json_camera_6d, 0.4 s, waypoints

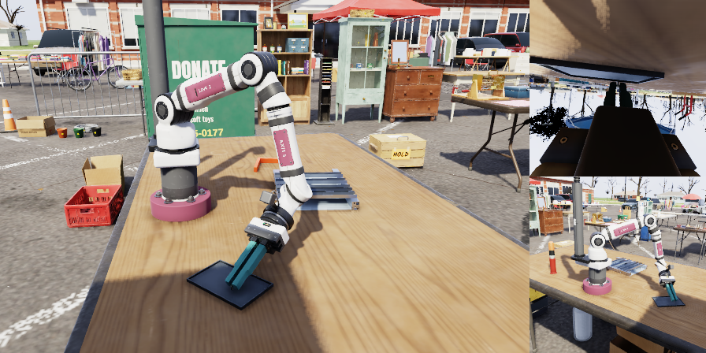R -57 200 758, -52 68 -51, 81 20 -56, 6. Camera 455, 0 -95 -32
{"arm": {"position": [-0.057, 0.200, 0.758], "rotation": [0.273, 0.706, 0.654, 0.806, 0.202, -0.556], "gripper": 0.006}}

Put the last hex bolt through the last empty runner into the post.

{"arm": {"position": [-0.059, 0.201, 0.759], "rotation": [0.274, 0.704, 0.655, 0.806, 0.203, -0.556], "gripper": 0.000}}
